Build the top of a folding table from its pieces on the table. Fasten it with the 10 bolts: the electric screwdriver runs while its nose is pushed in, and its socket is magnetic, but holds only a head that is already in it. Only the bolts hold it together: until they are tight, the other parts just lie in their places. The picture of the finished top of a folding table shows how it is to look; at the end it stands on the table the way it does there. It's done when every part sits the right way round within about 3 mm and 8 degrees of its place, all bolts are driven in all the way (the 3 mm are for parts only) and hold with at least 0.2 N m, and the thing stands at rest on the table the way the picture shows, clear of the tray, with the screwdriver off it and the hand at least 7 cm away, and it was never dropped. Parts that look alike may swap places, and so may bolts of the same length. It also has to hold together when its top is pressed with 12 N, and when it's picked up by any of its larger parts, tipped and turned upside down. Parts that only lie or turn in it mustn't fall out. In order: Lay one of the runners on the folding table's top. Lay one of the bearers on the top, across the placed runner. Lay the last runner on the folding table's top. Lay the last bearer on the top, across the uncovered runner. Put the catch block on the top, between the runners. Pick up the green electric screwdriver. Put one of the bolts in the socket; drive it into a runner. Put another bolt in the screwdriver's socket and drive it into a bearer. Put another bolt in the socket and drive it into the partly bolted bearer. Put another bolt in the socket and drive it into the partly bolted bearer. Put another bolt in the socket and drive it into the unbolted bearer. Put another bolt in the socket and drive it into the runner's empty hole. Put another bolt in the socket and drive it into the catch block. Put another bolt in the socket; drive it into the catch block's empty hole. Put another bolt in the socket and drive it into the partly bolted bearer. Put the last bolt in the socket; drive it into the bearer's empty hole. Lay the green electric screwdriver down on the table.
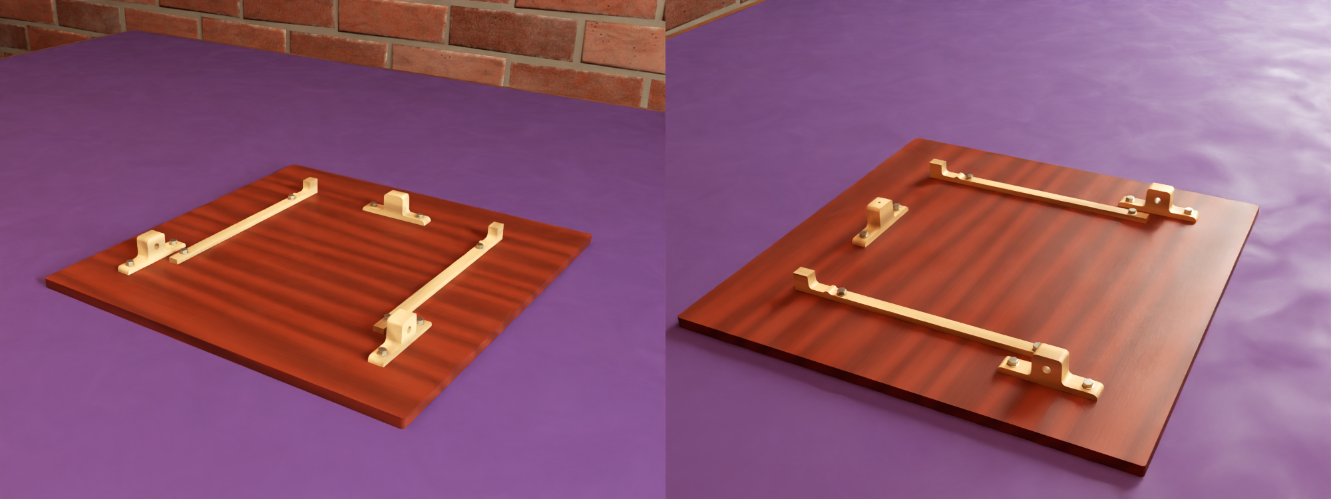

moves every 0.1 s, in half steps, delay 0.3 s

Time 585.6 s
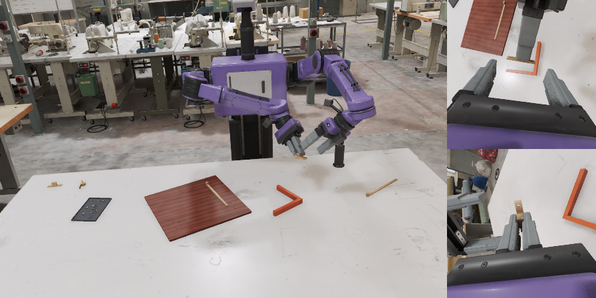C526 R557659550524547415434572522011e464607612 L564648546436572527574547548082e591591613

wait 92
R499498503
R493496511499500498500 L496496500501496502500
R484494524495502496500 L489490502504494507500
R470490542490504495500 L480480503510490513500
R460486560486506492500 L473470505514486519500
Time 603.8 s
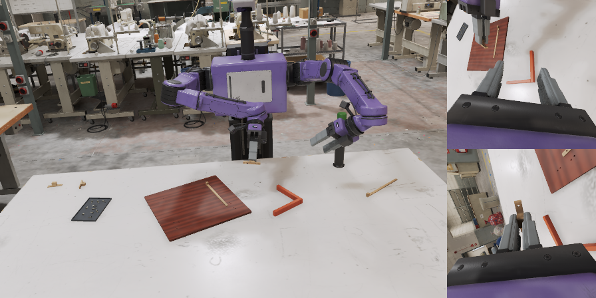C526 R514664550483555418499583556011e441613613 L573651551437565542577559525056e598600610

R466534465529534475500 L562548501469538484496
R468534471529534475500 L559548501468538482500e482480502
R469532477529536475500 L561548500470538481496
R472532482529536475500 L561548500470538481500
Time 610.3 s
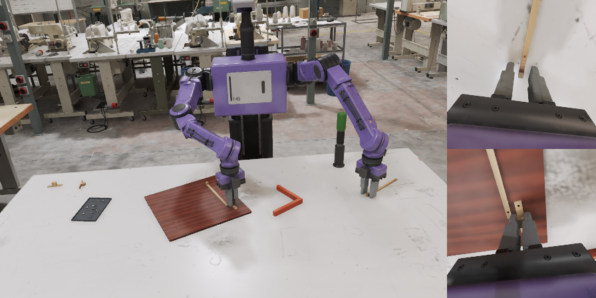C526 R496699542498600500589502546011e448637613 L620701549503600500557498418027e592596611

L500496500
L500486500
L500472500
L499456498
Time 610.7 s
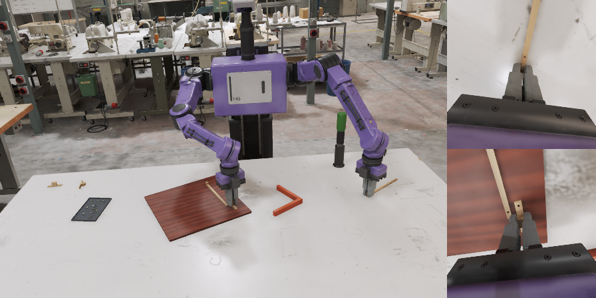C526 R496699542498600500589502546011e448637613 L620701549503600500557498418008e592596611

L499444498
L500438500e490464514
L500440500
L500450500
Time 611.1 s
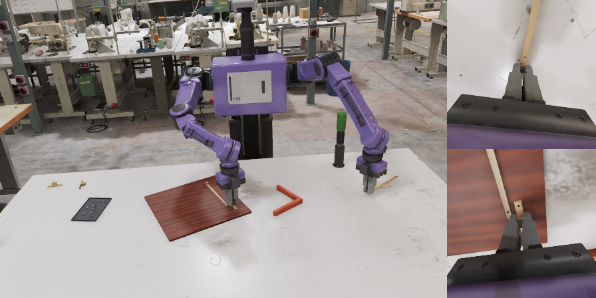C526 R496699542498600500589502546011e448637613 L620695549503600499557498418008e592592612

L501464502
hold
hold
hold
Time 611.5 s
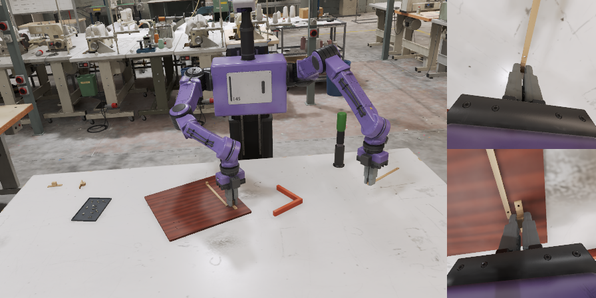C526 R496699542498600500589502546011e448637613 L620688549503600499557498418008e591588614

hold
hold
hold
hold
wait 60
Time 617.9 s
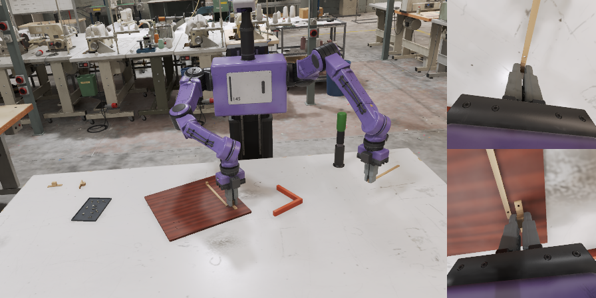C526 R496699542498600500589502546011e448637613 L620687549503600500557498418008e591587614

hold
R500502500500500500515
R500502500500500500511
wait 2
R500494500
R500482500
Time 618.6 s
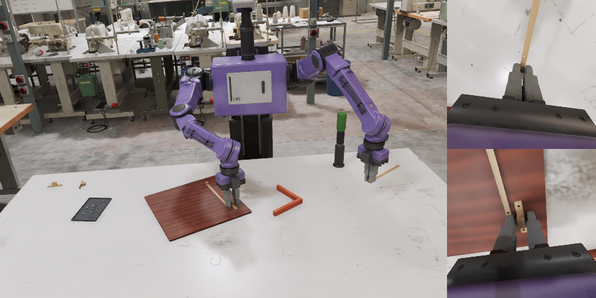C526 R496700542498600501589502546022e448637613 L620687549503600500557498418008e591587614

R498462501
R497436502
R485420507
R457424515
R425440523
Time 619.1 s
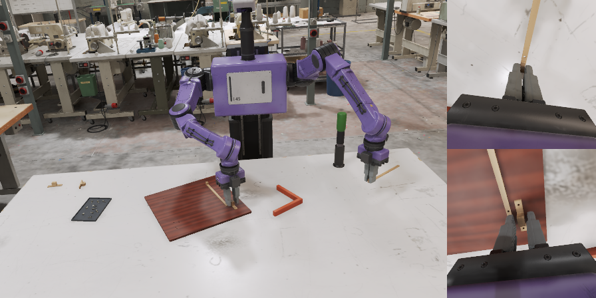C526 R495695542498600500589502546022e447635613 L620687549503600500557498418008e591587614

R399464530
R389482534
R396494534
R413498531
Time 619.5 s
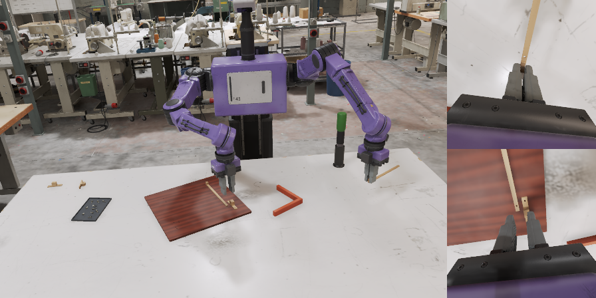C526 R487685545498600500589502546022e436630615 L620687549503600500557498418008e591587614

R435500524 L500500500
R454500517
R471500511
hold
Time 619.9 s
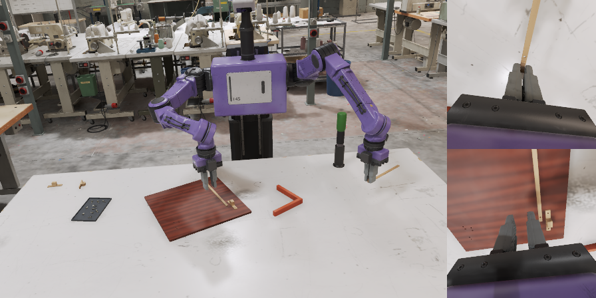C526 R473684549498600500589502546022e423630621 L620687549503600500557498418008e591587614

hold
R498500501
hold
hold
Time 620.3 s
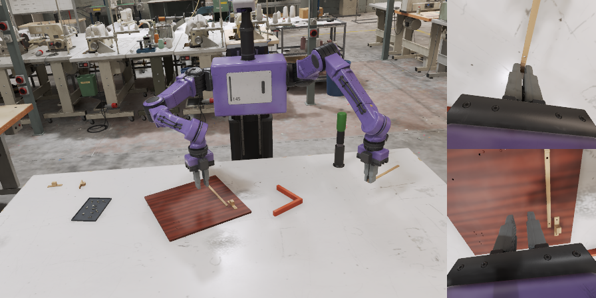C526 R469684551498600500589502546022e420630622 L620687549503600500557498418008e591587614

hold
B500500499
R497500502 L496500498 B500500495
R489500505500502500500 L488500491500502500500 B500500488
R475500509500504500500 L473500484500504500500 B500500480
R463500513500506500500 L460498478500506500500 B500500473
R457500517500508500500 L454498475500508500500 B500500466
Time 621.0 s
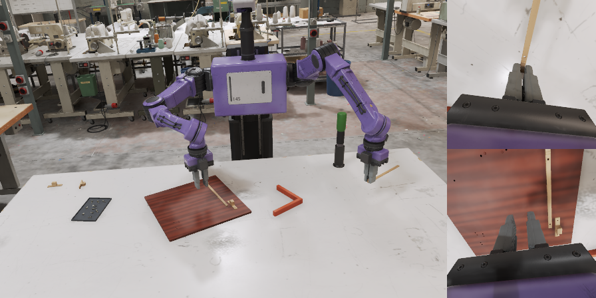C526 R467684551498600500589502545022e419630624 L619687548503600499557498418008e589587613

R454500521500510500500 L451498474500508500500 B500500459
R456500525500510500500 L450500477500510500500 B500500453
R459500525500508500500 L450500480500510500500 B500500447
R462500526500508500500 L452500483500508500500 B500500441
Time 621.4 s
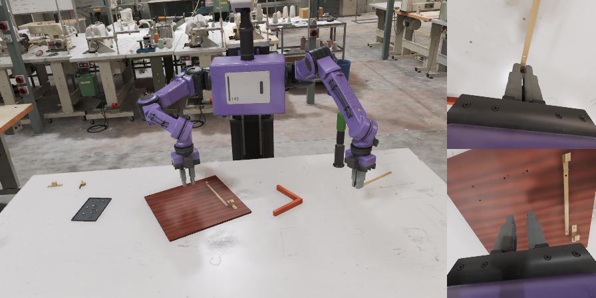C526 R450684559497600501594502534022e408630637 L600687538502600499547498412008e578589606

R464500525500508500500 L452500487500508500500 B500500436
R469500526500508500500 L453498489 B500500431
R472500527 L457498491498506501500 B500500427
R476500526500506500500 L461498494498506501500 B500500423
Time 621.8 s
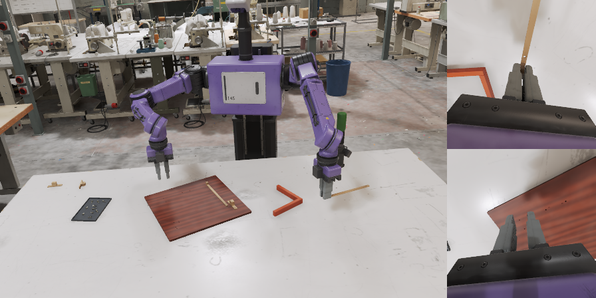C526 R423684576498600501599502514022e396630662 L565687525502600499527499404008e559591597

R480500524 L464500499500506500500 B500500420
R483498522500506500500 L468498501500506500500 B500500417
R487498520 L473500502 B500500415
R490498518500504500500 L478500502500504500500 B500500413
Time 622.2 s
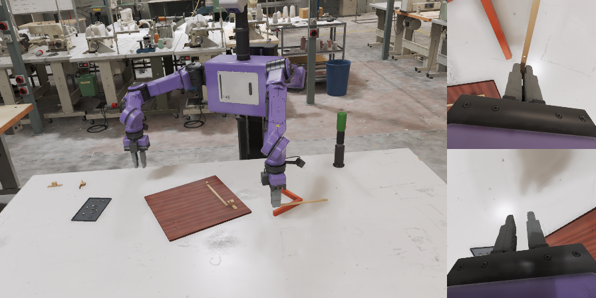C526 R392684609498600501599502486022e389630696 L514687519502600498499498400008e534593591

R493500516 L483500503 B500500412
R497500511500502500500 L487500506 B500500412
L492498503498502501500 B500500413
B500500414
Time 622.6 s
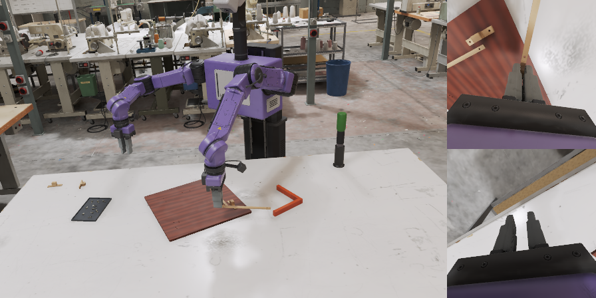C526 R374684642498600502593502463022e393630731 L471687526502600498475499403008e505595592

R502498499 L502498499 B500500415
R502498496 L508498497 B500500418
R502498492 L511498495500498500500 B500500421
R500500486500498500500 L515500491500496500500 B500500424
